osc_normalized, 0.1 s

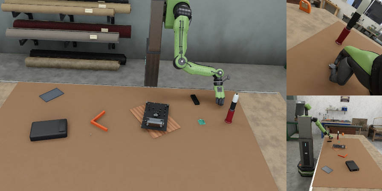R 375 -506 765, 10 0 -100, -1 -100 0, 7, tips 18 31 107, 18 63 108, 6 43 74, -10 40 66. Base. Camera -220 -2023 1953, 2 80 -60, 100 1 4

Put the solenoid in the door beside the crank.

[0.001, -0.001, -0.009, 0.008, -0.012, 0.000, 0.85, 0.000, 0.000, 0.000, 0.000, 0.000, 0.000, 0.000, 0.000, 0.000, 0.000, 0.000, 0.000, 0.000, 0.000, 0.000]
